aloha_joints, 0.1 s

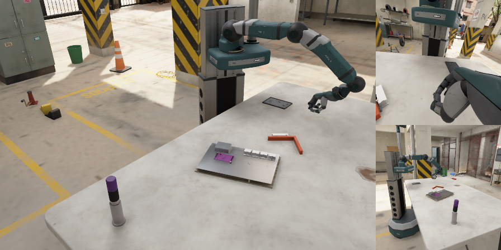R joints -39 79 51 96 -135, 450 267 92, 3 -52 -85, -100 -7 0, 0, tips 18 39 106, 19 51 108, 7 44 68. Torso joints 716. Base. Camera 1656 -681 815, -85 22 -48, 27 96 -4
[-0.674, 1.387, 0.896, 1.681, -2.350, 0.00, 0.018, 0.039, 0.106, 0.019, 0.051, 0.108, 0.007, 0.044, 0.068, 0.716, 0.000, 0.000, 0.000]

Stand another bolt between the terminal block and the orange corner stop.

[-0.578, 1.393, 0.932, 1.641, -2.351, 0.00, 0.018, 0.040, 0.105, 0.020, 0.049, 0.107, 0.007, 0.044, 0.068, 0.716, 0.000, 0.000, 0.000]
